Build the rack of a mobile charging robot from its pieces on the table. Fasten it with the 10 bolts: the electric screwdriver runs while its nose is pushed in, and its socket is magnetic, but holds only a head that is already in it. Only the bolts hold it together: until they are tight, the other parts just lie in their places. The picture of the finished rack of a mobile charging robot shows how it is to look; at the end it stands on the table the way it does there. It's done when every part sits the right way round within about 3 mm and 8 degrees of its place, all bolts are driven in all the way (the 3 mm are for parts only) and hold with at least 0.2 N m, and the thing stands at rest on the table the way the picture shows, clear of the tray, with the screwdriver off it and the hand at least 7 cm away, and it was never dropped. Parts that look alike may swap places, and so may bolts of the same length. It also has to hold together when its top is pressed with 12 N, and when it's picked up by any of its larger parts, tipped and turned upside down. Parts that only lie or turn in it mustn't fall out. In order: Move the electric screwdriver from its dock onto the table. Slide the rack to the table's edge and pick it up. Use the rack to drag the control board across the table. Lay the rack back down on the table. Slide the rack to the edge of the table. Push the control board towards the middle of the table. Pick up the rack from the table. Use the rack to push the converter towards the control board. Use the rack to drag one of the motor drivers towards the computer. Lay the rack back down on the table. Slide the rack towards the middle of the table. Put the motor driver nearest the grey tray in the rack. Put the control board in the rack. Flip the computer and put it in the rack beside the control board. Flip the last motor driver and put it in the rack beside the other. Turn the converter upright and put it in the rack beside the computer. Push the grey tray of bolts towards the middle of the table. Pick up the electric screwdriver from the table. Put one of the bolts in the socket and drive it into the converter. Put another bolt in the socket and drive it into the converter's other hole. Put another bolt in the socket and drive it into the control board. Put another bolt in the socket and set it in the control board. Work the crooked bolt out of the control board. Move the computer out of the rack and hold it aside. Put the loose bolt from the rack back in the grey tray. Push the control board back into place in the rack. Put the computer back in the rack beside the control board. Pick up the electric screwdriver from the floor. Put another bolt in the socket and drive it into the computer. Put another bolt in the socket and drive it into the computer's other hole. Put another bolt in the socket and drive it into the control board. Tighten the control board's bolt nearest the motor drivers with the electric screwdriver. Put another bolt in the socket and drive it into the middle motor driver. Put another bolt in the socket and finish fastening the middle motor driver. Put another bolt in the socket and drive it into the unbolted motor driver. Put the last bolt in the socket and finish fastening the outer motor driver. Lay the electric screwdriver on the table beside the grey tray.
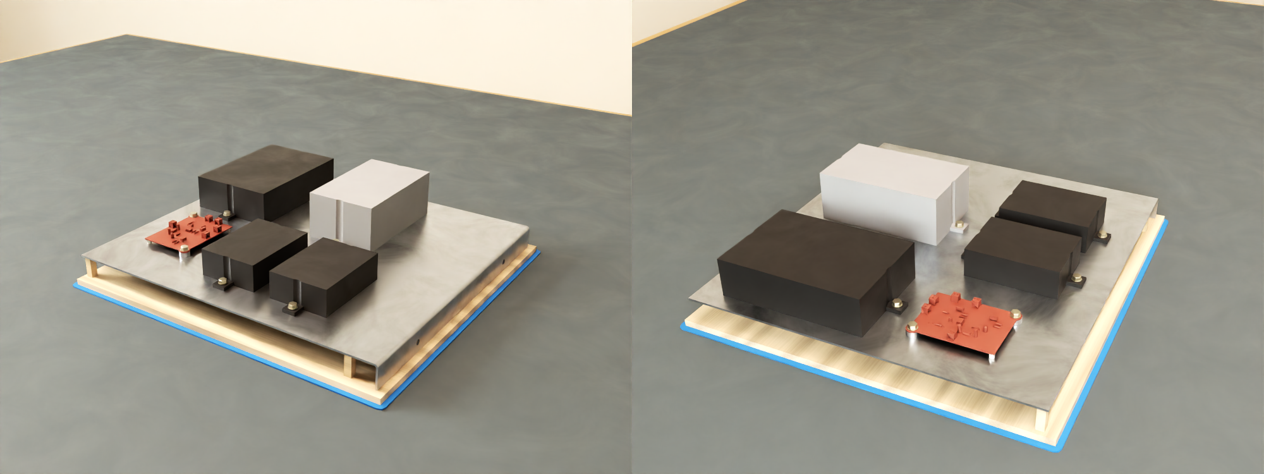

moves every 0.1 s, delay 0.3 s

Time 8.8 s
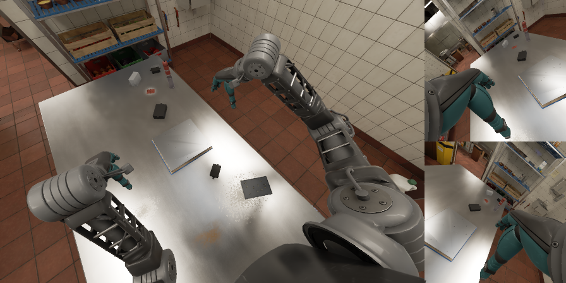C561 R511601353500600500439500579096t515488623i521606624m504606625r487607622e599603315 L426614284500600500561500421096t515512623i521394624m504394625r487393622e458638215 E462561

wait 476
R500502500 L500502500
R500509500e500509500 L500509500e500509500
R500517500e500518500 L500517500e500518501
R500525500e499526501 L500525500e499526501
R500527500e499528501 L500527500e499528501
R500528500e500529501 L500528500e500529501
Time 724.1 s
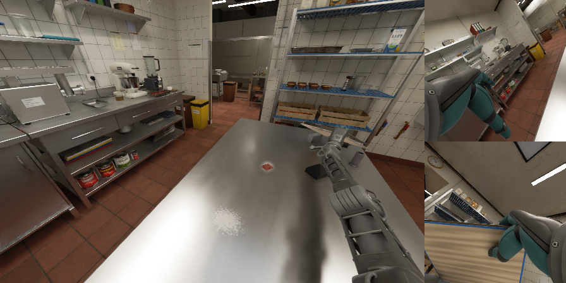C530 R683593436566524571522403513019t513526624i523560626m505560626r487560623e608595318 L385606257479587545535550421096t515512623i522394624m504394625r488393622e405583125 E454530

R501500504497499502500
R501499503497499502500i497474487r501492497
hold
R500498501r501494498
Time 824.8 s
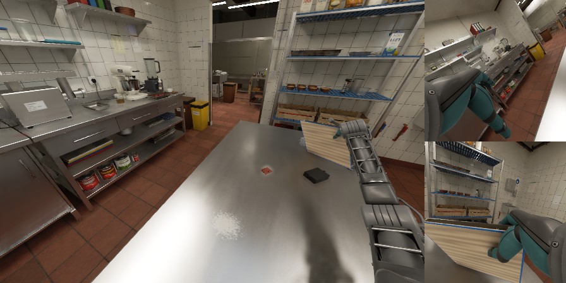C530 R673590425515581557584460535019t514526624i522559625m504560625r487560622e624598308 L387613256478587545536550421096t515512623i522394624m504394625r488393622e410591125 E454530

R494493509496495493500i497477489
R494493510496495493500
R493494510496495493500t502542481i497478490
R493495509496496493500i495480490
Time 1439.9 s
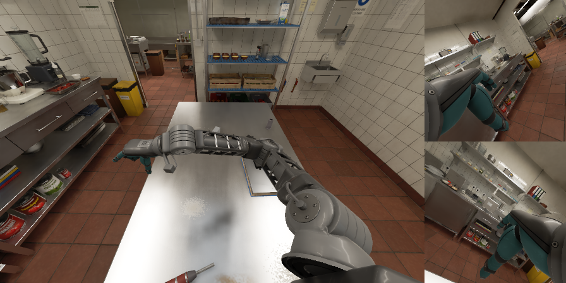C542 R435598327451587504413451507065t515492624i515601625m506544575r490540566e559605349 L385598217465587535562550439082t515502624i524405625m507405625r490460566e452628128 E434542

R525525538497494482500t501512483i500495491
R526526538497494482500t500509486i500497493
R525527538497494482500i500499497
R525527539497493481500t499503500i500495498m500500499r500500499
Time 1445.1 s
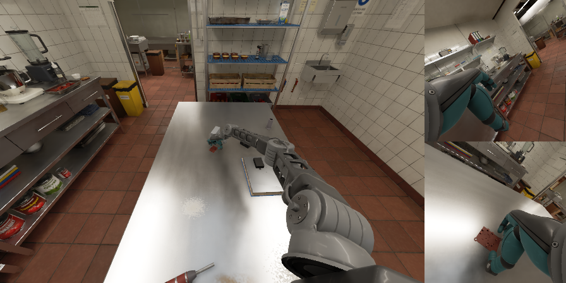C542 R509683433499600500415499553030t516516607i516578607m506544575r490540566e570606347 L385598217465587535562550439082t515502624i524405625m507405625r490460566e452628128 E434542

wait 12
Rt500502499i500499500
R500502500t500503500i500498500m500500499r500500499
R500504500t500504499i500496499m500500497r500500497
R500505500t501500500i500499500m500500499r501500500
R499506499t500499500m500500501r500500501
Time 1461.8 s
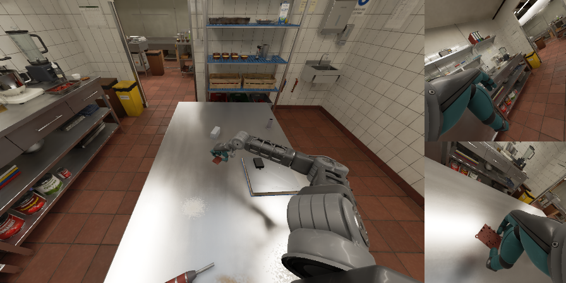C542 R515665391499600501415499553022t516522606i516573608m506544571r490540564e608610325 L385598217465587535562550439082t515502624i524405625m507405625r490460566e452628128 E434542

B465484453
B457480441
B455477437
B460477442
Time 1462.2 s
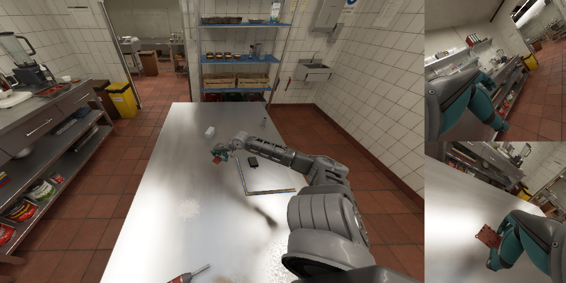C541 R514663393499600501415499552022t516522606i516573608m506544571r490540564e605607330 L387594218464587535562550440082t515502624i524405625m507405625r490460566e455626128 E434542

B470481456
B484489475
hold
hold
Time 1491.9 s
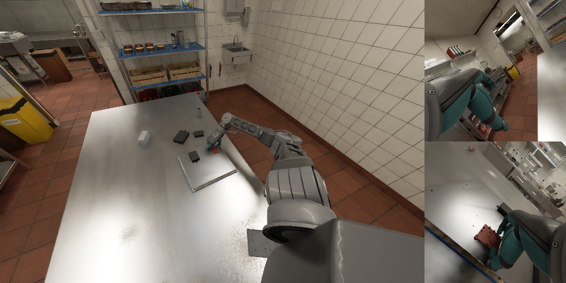C546 R505675404492600504416496446022t516522606i516573608m506544571r490540564e578608349 L388595197459587528572550451082t515502624i524405625m507405625r490460566e470626121 E424546

R500502500
hold
hold
Rt500500501
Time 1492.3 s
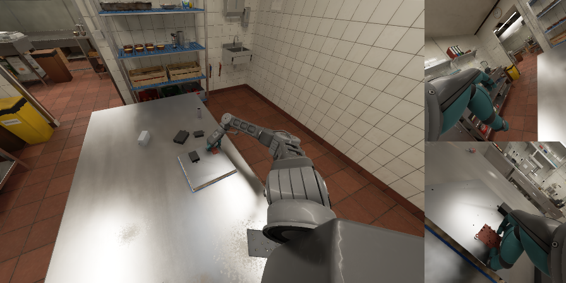C546 R505676404492600503417495445022t516522606i516573608m506544571r490540564e577608349 L388596197459587528572550451082t515502624i524405625m507405625r490460566e470626121 E424546

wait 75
R500500499
R501499499
R501498500500499500500
hold
R501499501500499500500t500501500
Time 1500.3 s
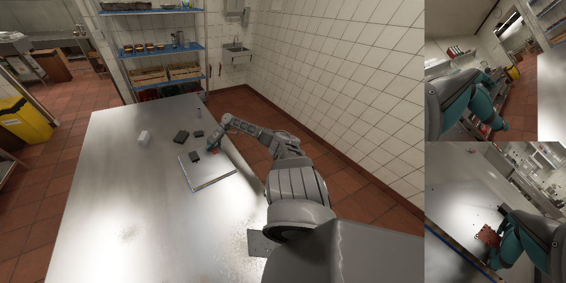C546 R505676404492600503417495445022t516522606i516573608m506544571r490540564e577608349 L388596197459587528572550451082t515502624i524405625m507405625r490460566e470626121 E424546

hold
hold
hold
hold
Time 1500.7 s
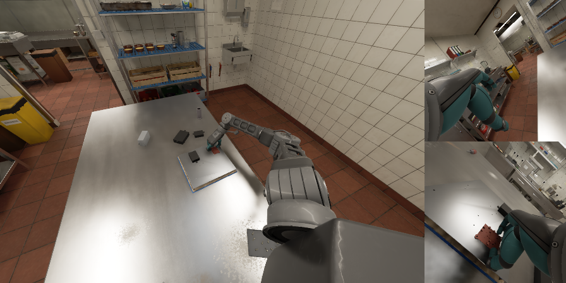C546 R505675404492600503417495444022t516521607i517573608m506544571r490540564e577608349 L388595197459587528572550451082t515502624i524405625m507405625r490460566e470626121 E424546

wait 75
R499500500499500499500
R499499500497501497500
R498498500497501496500
hold
hold
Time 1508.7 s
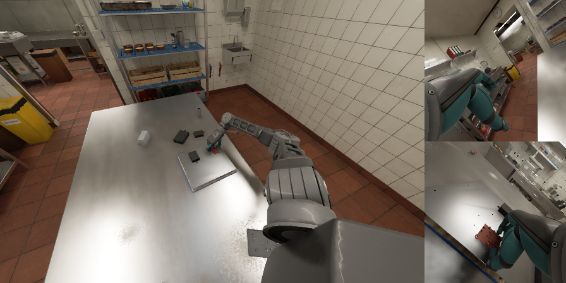C546 R505675404493600502417495444022t516521607i517573608m506544571r490540564e577608350 L388596197459587528572550451082t515502624i524405625m507405625r490460566e470626121 E424546

hold
hold
hold
hold
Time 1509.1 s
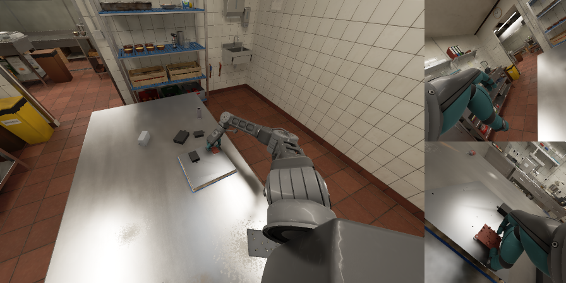C546 R505675404496600500417496445022t516521607i517573608m506544571r490540564e575607351 L388596197459587528572550451082t515502624i524405625m507405625r490460566e470626121 E424546

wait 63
R500500500500499499500
R501501501500499498500
R500502501501499498500
hold
R500502500
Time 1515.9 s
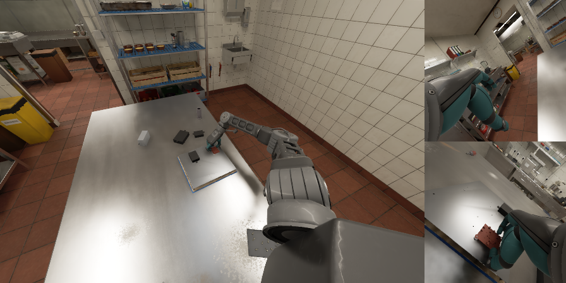C546 R505675404497600500417497444022t516521607i517573608m506544571r490540564e575606351 L388596197459587528572550451082t515502624i524405625m507405625r490460566e470626121 E424546

hold
R500501500
hold
hold
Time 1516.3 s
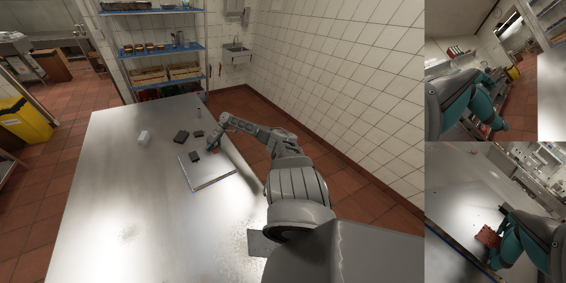C546 R505676404498600501417499444022t516521607i517573608m506544571r490540564e574606351 L388595197459587528572550451082t515502624i524405625m507405625r490460566e470626121 E424546

hold
hold
hold
hold
hold
R500501500
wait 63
Rm500500501
Rt500499500i500501500m500500502r500500501
Rt500498500i500502500m500500503r500500502
Rt500497500
hold
Ri500501500
R500500500t499497501i499503500
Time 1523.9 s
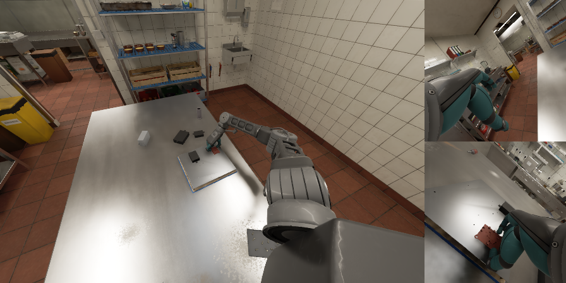C546 R505676404498600501417499444024t516520606i516574608m506544574r490540565e574606351 L388596197459587528572550451082t515502624i524405625m507405625r490460566e470626121 E424546

hold
hold
hold
Ri500501500
R500499500
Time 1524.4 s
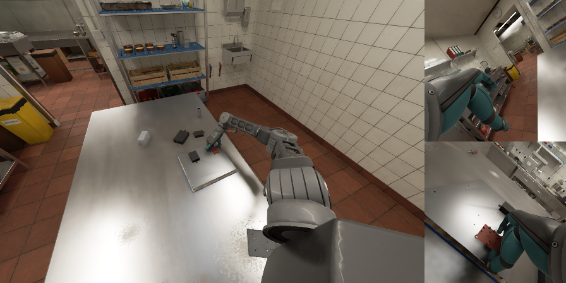C546 R505676404498600501417499444029t516516607i516577608m506544574r490540566e574606351 L388595197459587528572550451082t515502624i524405625m507405625r490460566e470626121 E424546

R500497500
R500493500
R499489500
R499486500
R500489500
R500494500
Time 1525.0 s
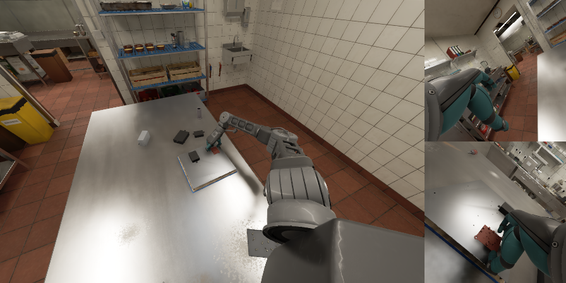C546 R505675404498600501417499444030t516516607i516578608m506544574r490540566e575606351 L388595197459587528572550451082t515502624i524405625m507405625r490460566e470626121 E424546

hold
hold
hold
hold
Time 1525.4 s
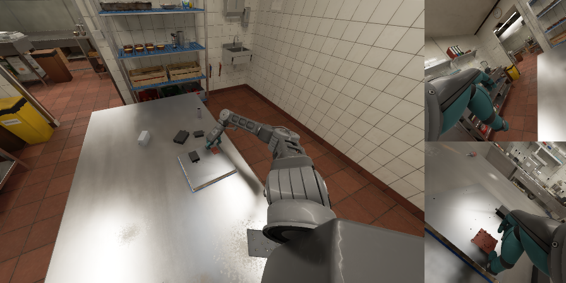C546 R505671404498600501417499444030t516516607i516578608m506544574r490540566e576605351 L388596197459587528572550451082t515502624i524405625m507405625r490460566e470626121 E424546

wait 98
R500493501e501494502
R500482501
R496471502500501500500
R492466503501503500500
R483464507504507500500
R475465511507512500500
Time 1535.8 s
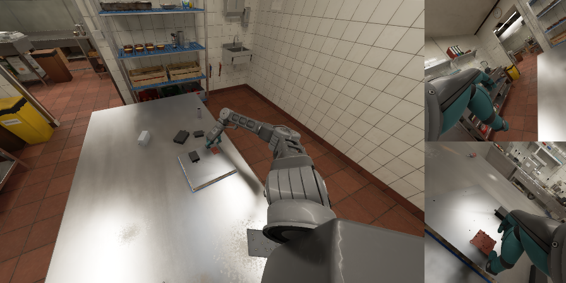C546 R505668405498600501417499444030t516516607i516578608m506544574r490540566e576603352 L388596197459587528572550451082t515502624i524405625m507405625r490460566e470626121 E424546

R468466513508515501500
R465466515509516501500e495486508
R464468515509516501500
R465470514509515501500
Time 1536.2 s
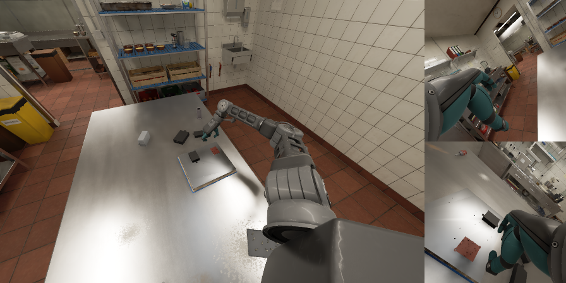C546 R499654407498600506412502452030t516516607i516578608m506544574r490540566e577600353 L388596197459587528572550451082t515502624i524405625m507405625r490460566e470626121 E424546

R471475511508513502500
R479482508506509501500
R489490504503505501500
R496496502
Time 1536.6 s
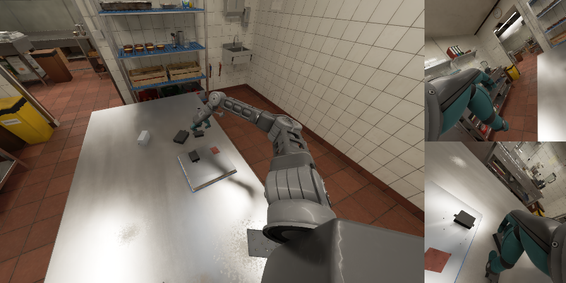C546 R484639414500598519404505473030t516516607i516578608m506544574r490540566e574593356 L388595197459587528572550451082t515502624i524405625m507405625r490460566e470626121 E424546

R500500500501501500500
R500501500
R500500500500500500500
hold
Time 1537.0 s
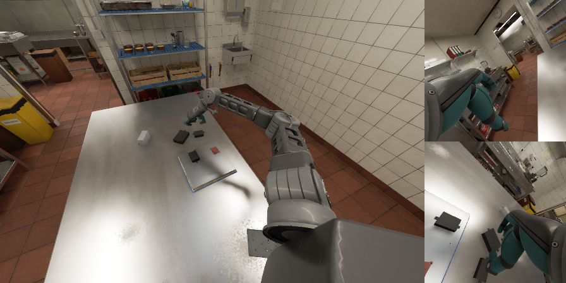C546 R479634417501597524402505483030t516516607i516578608m506544574r490540566e572590358 L388595197459587528572550451082t515502624i524405625m507405625r490460566e470626121 E424546

R500500500
hold
hold
hold
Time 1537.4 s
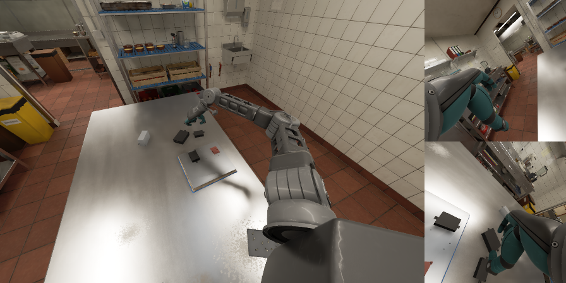C546 R479634417501597524402505483030t516516607i516578608m506544574r490540566e572590358 L388595197459587528572550451082t515502624i524405625m507405625r490460566e470626121 E424546

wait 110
Rt501499502i500502503m500500502
Rt502494510i501509512m499502516
Rt501484515i504519516m499519538
Rt499477513i504523511m500543546
Rt499480506i506516504m501553532
Ri505507500m501543512
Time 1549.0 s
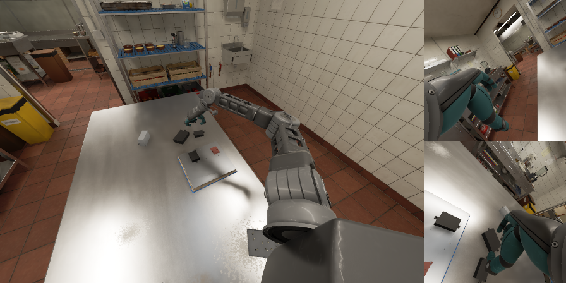C546 R479634417501597524402505483037t517512614i516585617m505544585r490540566e572590358 L388595197459587528572550451082t515502624i524405625m507405625r490460566e470626121 E424546

Rt499495499m501524501
hold
hold
hold
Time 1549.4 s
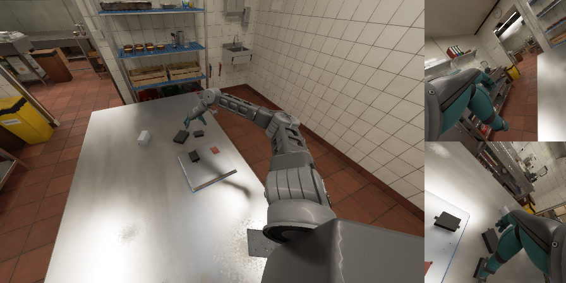C546 R479634417501597524402505483096t516489624i523605624m506600626r490540566e572590358 L388595197459587528572550451082t515502624i524405625m507405625r490460566e470626121 E424546

hold
E504498
E522492
E546483
E563478
E559479
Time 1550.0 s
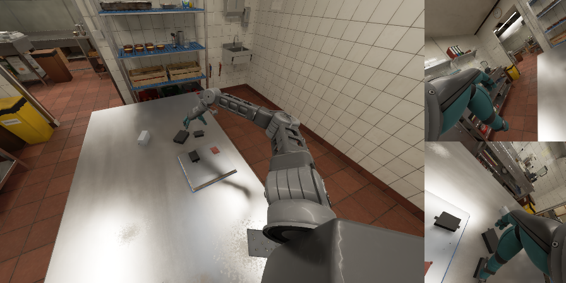C546 R479634417501597524402505483096t515488623i524606624m506606625r490540566e572590358 L388595197459587528572550451082t515502624i524405625m507405625r490460566e470626121 E424546

hold
hold
hold
hold
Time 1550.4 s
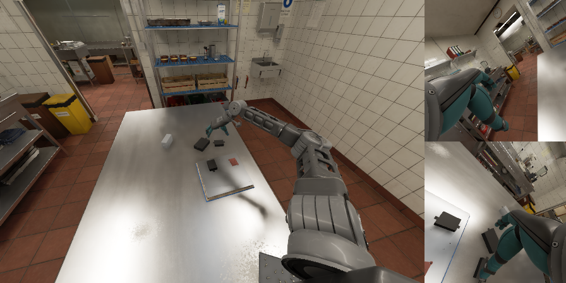C543 R502635416505597524400505498096t515488623i524606624m506606625r490540566e586591344 L381596212464587534564550441082t515502624i524405625m507405625r490460566e450627125 E436542

hold
hold
hold
hold
hold
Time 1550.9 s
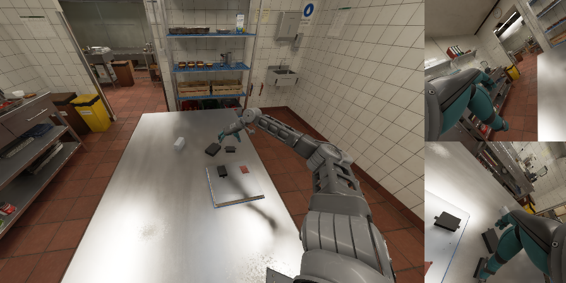C541 R529637416508597523401505511096t515488623i524606624m506606625r490540566e602593333 L381598230469587538555550433082t515502624i524405625m507405625r490460566e439629134 E440540

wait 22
R495500498502501502500
R489501496504503505500e505504495
R480502492506505508500
R473503490509507510500
R470504490510508512500
R470504491511508513500
R473504493511508513500
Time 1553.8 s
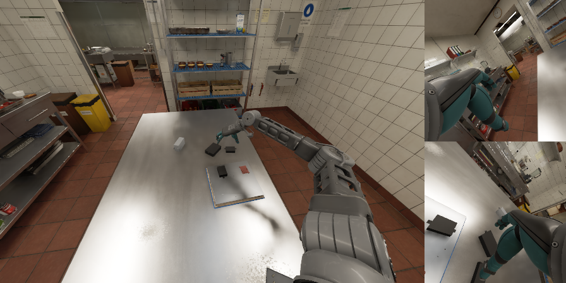C541 R524638414503596528401499515096t515488623i524606624m506606625r490540566e604595331 L381598230469587538555550433082t515502624i524405625m507405625r490460566e439629134 E440540

R475504495511508513500
R478505498511508513500
R480506499511508513500t500501500
R480507503507508507500
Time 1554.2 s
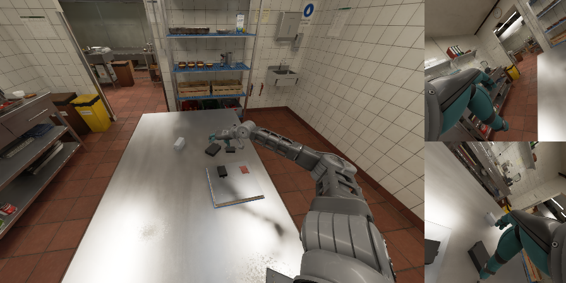C541 R512639412491590542405479525096t515488623i524606624m507606625r490540566e606601327 L381599230469587538555550433082t515502624i524405625m507405625r490460566e439629134 E440540

R478509508502508499500i500499501m500499500
R481509518498509492500
R487511526496510488500t500501501i500498501m500498500
R496514533494510486500
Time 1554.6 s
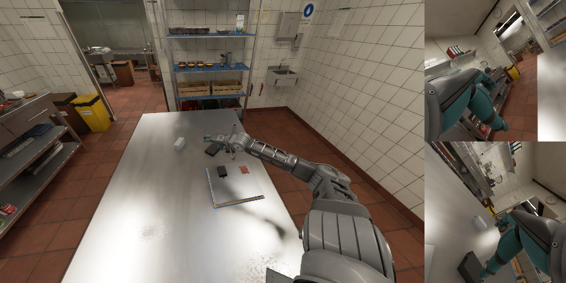C541 R503642412484582555413462531096t515489623i524606624m507606625r490540566e604612324 L381599229469587538555550433082t515502624i524405625m507405625r490460566e439629134 E440540

R503516538494510485500t500502501i500498501m500498500
R506517539494510486500
R505519537494510486500
R502524528495508489500
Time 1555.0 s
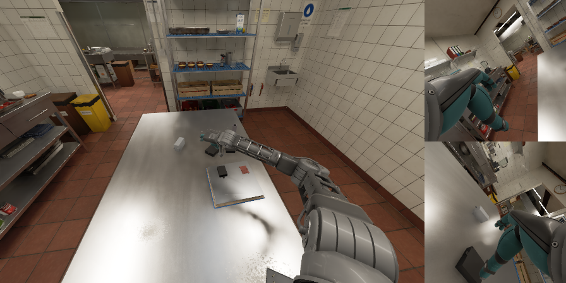C541 R498647421503585552414476545096t515489623i524604625m506604625r490540566e591610333 L381599230469587538555550433082t515502624i524405625m507405625r490460566e439629134 E440540

R501528520497505493500
R501529511
R501526505500500499500
R500517501
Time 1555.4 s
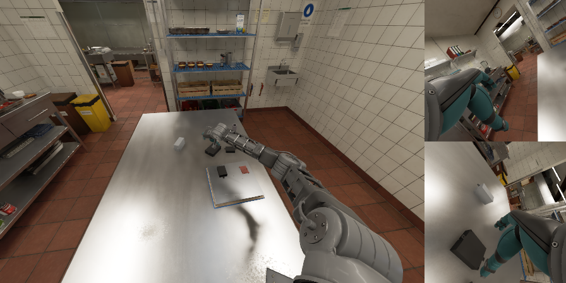C541 R501655436526587542418497557096t515491624i524603625m506603625r490540566e573611340 L381598230468587538555550433082t515502624i524405625m507405625r490460566e439629134 E440540

hold
R500501500500500500500
hold
hold
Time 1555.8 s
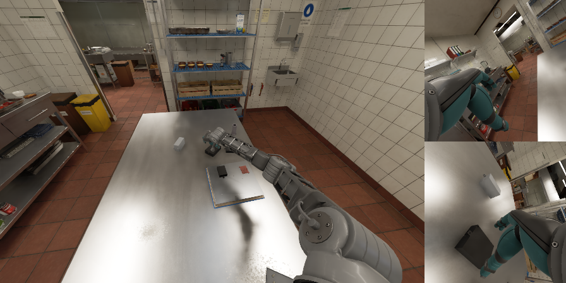C541 R502665439529587541419500559096t515491624i524603625m506603625r490540566e567614339 L381599230469587538555550433082t515502624i524405625m507405625r490460566e439629134 E440540

hold
R500500500
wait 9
R500501500
R501508501
R501516502
R502522503
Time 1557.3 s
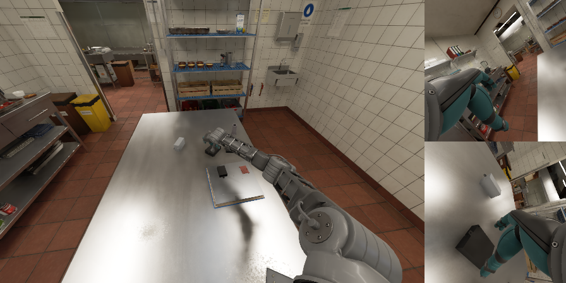C541 R502665439529587541419500559096t515491624i524603625m506603625r490540566e567614339 L381599230469587538555550433082t515502624i524405625m507405625r490460566e439629134 E440540

R502523504
R503520505
R503517506
R504515506
